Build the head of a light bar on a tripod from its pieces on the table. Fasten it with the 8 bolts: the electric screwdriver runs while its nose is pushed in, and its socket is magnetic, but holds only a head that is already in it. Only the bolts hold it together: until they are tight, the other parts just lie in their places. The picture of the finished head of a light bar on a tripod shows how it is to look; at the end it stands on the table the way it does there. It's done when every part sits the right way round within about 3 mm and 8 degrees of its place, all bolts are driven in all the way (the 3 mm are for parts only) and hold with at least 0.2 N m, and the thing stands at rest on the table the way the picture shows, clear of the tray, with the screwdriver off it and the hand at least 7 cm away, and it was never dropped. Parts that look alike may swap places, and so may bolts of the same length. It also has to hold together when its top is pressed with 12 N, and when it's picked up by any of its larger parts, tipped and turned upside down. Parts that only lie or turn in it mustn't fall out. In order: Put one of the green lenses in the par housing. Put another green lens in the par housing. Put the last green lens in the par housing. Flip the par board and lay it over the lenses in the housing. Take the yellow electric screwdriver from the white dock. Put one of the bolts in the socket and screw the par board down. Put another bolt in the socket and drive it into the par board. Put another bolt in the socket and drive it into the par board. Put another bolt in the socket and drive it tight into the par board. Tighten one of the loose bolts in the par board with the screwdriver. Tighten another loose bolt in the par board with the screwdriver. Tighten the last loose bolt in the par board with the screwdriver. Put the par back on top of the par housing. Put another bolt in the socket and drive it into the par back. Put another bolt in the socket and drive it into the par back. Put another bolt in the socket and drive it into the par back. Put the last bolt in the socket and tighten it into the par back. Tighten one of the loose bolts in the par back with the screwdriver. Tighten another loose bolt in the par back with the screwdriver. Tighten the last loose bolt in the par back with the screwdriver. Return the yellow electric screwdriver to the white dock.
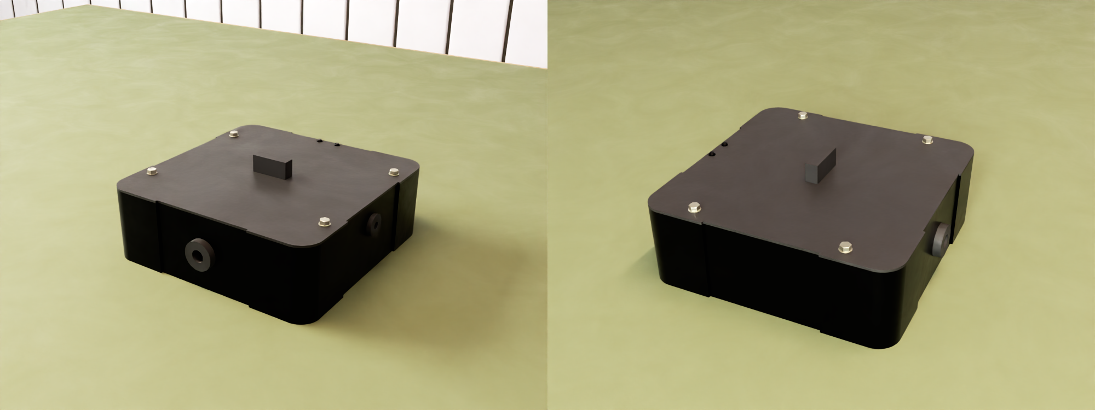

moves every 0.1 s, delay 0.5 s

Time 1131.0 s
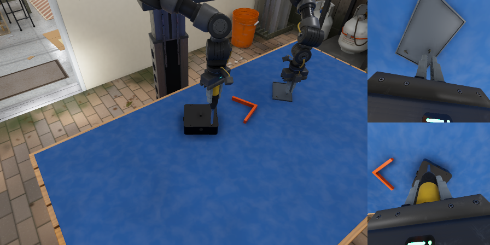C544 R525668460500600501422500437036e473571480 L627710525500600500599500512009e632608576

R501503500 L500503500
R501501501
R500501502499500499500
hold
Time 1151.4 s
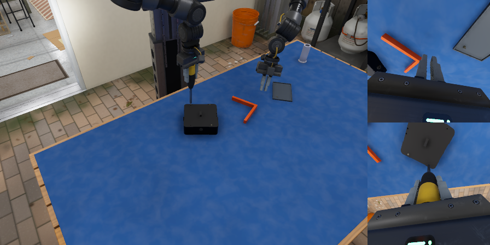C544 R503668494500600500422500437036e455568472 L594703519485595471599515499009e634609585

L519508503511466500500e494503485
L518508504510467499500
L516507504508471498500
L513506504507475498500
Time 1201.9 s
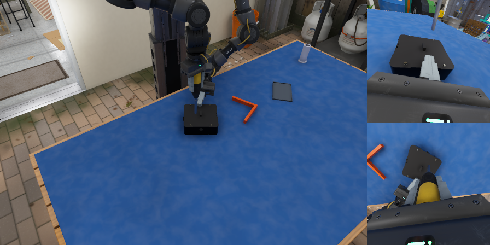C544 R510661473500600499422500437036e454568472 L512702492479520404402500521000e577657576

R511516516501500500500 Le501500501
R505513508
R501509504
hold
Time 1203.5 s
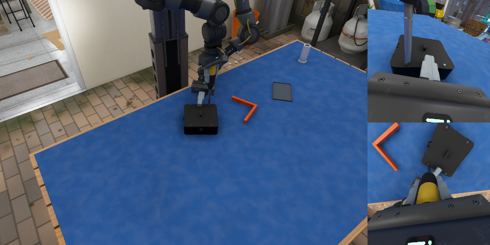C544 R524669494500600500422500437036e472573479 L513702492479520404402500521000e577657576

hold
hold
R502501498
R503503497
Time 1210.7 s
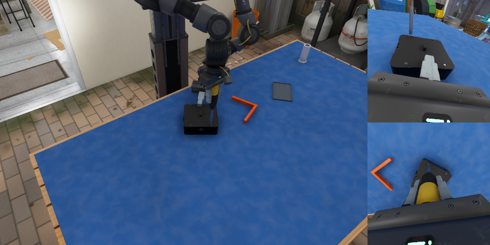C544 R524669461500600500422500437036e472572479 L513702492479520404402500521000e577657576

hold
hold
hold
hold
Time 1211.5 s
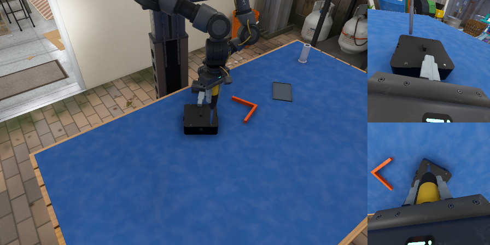C544 R524669461500600500422500437036e472572479 L513702492479520404402500521000e577657576

R500505499
R500505499
R500505499
hold
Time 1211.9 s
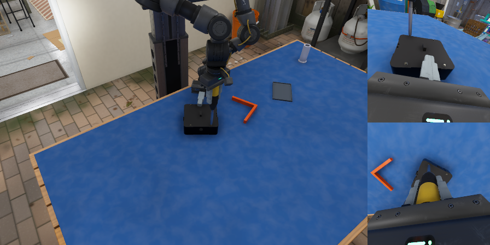C544 R524670461500600500422500437036e473574480 L513702492479520404402500521000e577657576

hold
R500504499
hold
R500505499
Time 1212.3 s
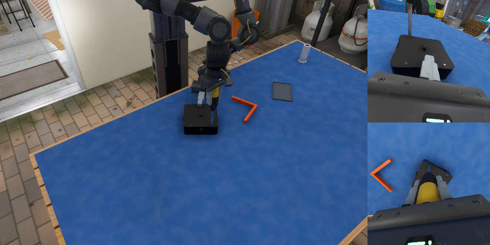C544 R525671461500600500422500437036e473574480 L512702492479520404402500521000e577657576

hold
hold
hold
R500505499
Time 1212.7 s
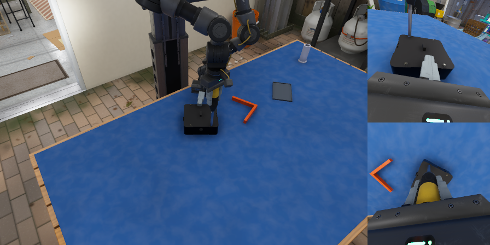C544 R525671461500600500422500437036e473575480 L512702492479520404402500521000e577657576

hold
hold
R500505499
hold
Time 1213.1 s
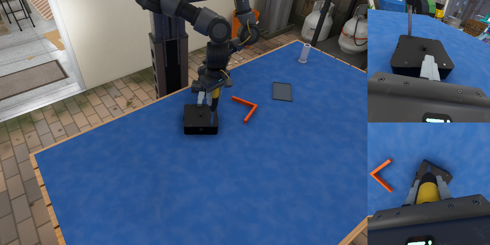C544 R525672461500600500422500437036e473575480 L512702492479520404402500521000e577657576

hold
R500505499
hold
hold
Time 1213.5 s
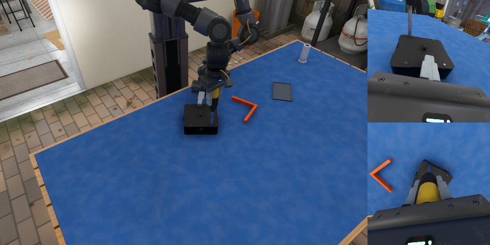C544 R525672461500600500422500437036e473575480 L512702492479520404402500521000e577657576

R500505499
hold
R500506499
hold
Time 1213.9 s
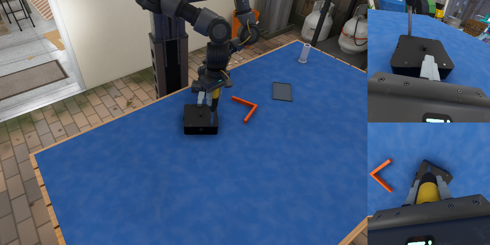C544 R525672461500600500422500437036e473575480 L512702492479520404402500521000e577657576

R500505499
hold
hold
hold
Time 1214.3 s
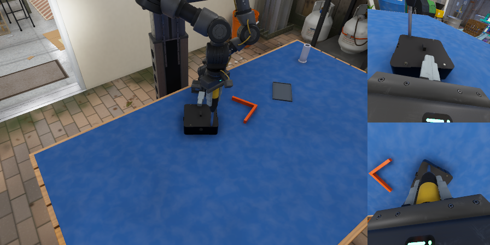C544 R524672461500600500422500437036e473575480 L512702492479520404402500521000e577657576

hold
R500506499
hold
hold
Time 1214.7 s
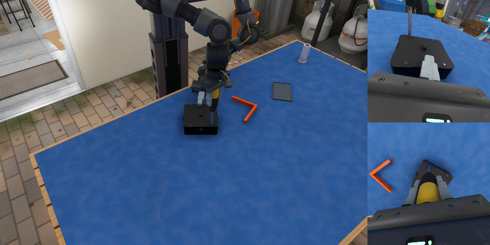C544 R524672461500600500422500437036e473575480 L512702492479520404402500521000e577657576

Re494522498
R500503499
R499497499501500499500
R499492498
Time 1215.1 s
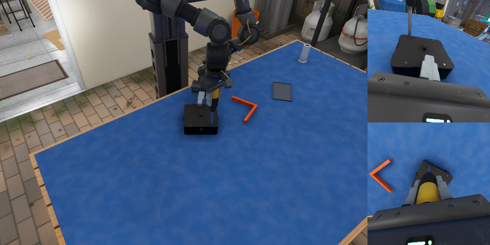C544 R524672461500600500422500437036e473575480 L512702492479520404402500521000e577657576

R499495499
R500495499
hold
hold
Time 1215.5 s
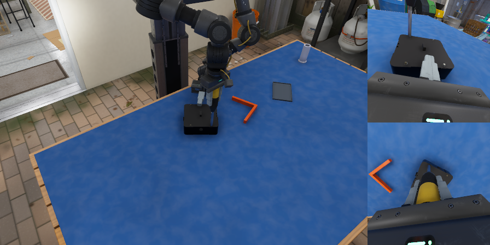C544 R524671461500600499422500437036e471579479 L512702492479520404402499521000e577658576

hold
hold
R500497499
R501481500e499481499
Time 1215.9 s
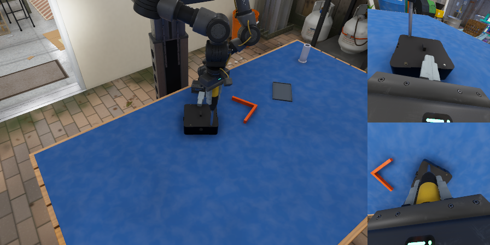C544 R524670461500600500422500437036e471578479 L512702492479520404402499521000e577658576

R501466501
R497472505
R491490512e488485494
R483501524e481488492 Le503503500
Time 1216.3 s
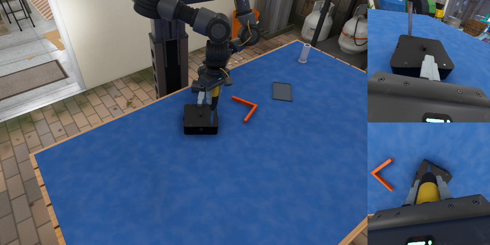C544 R524669461500600500422500437036e471578479 L512702492479520404402499521000e577658576

R476503535
R472504543
R472503544
R472505542
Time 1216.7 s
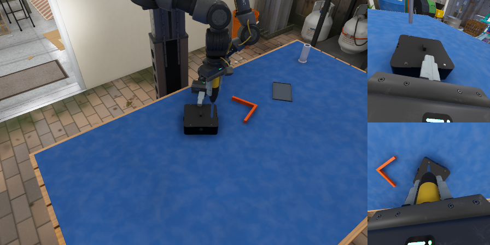C544 R523660464500600500422500437036e468569477 L513702492479520404402499521000e577657576

R474507539e486505495
R480511530
R486515521
R492515512
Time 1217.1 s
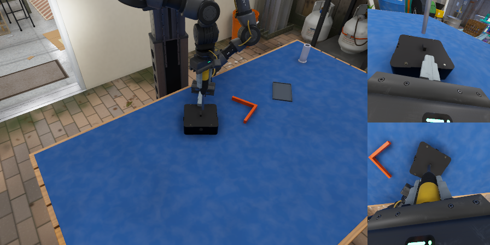C544 R511662482501600499422500437036e457568473 L512702492479520404402499521000e577658576

R495511505
R498506502
hold
hold
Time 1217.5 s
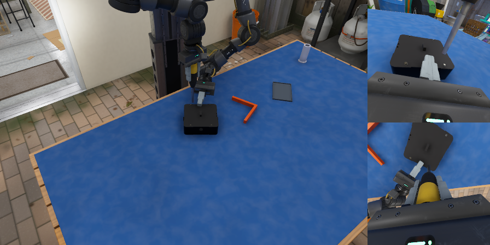C544 R503666493500600499422500437036e453572471 L512702492479520404402499521000e577658576

hold
hold
hold
hold
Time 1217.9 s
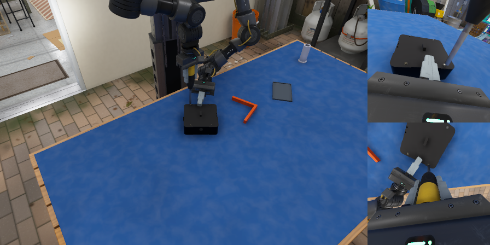C544 R502669495500600500422500437036e453575471 L512702492479520404402499521000e578658576

hold
hold
hold
hold
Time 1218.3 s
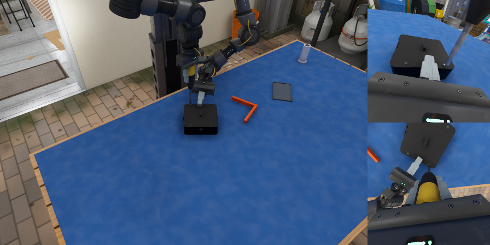C544 R502669495500600500422500437036e453574471 L512702492479520404402499521000e577658576

hold
R500500498
R501502496
R502503496
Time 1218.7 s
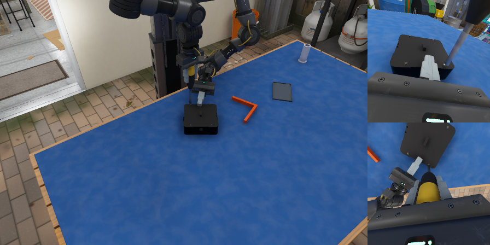C544 R502669495500600500422500437036e453574471 L512702492479520404402499521000e577658576

R502504497
R501504498
R500505499
R500505499
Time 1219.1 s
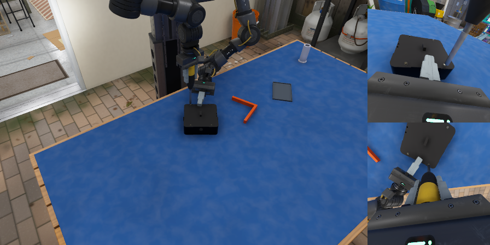C544 R502670495500600500422500437036e453575471 L512702492479520404402499521000e577658576

R500505499
hold
hold
hold
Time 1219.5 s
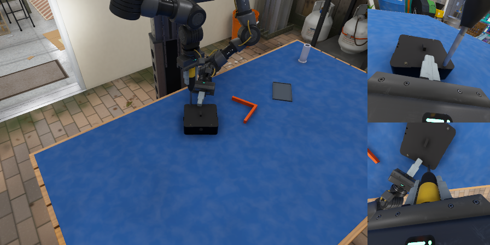C544 R503671494500600500422500437036e453576471 L512702492479520404402499521000e577658576

R500503499
R500504499
hold
hold
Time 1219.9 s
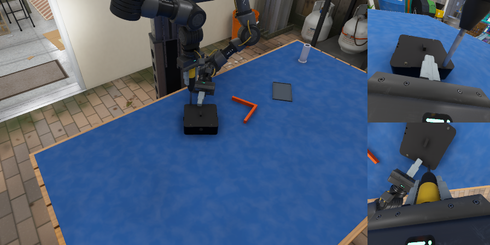C544 R503671494500600500422500437036e453576472 L512702492479520404402499521000e577658576

hold
R500504498
hold
hold
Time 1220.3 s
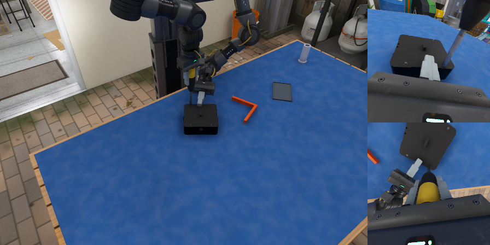C544 R503672494500600499422500437036e453576472 L512702492479520404402500521000e577658576

R500504499
hold
hold
hold
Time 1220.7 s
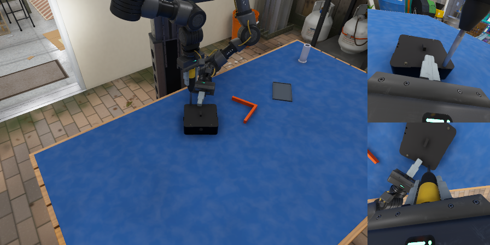C544 R503672494500600500422500437036e453577472 L512702492479520404402500521000e577658576

hold
R500504499
hold
R500504498
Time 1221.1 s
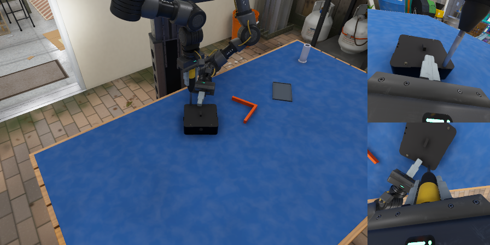C544 R503672494500600500422500437036e453577472 L512702492479520404402500521000e577658576

hold
hold
R500504499
hold
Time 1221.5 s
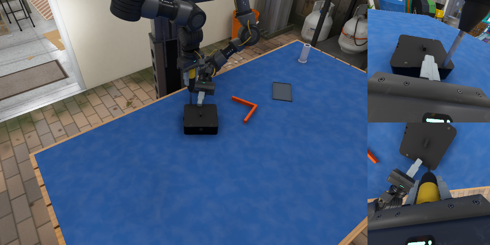C544 R503672494500600499423500437036e453577472 L512702492479520404402500521000e577658576

R500505499
hold
hold
hold
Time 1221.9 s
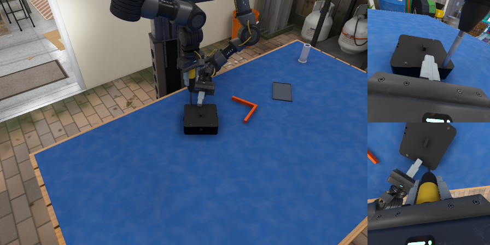C544 R503672494500600500422500437036e453577472 L512702492479520404402500521000e577658576

hold
hold
hold
R500499498
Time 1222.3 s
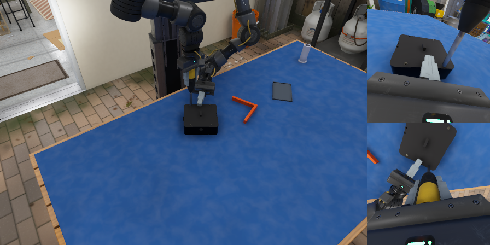C544 R503672494500600499422500437036e453577472 L512702492479520404402500521000e577658576

R499491498
R499490498
R500494499
hold
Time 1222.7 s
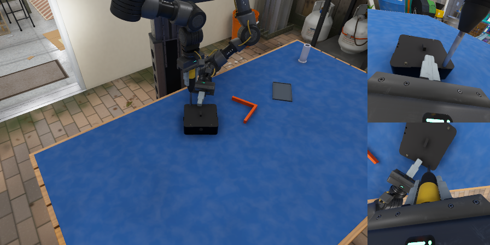C544 R503672494500600499422500437036e453577472 L512702492479520404402500521000e577658576

hold
R500499499
hold
hold
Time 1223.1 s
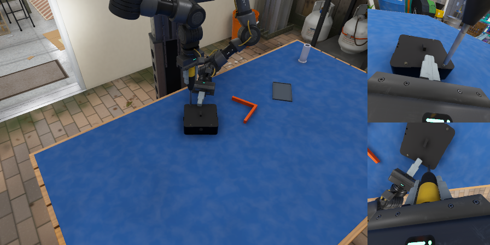C544 R502669494500600500422500437036e453575471 L512702492479520404402499521000e578658576

hold
hold
hold
hold
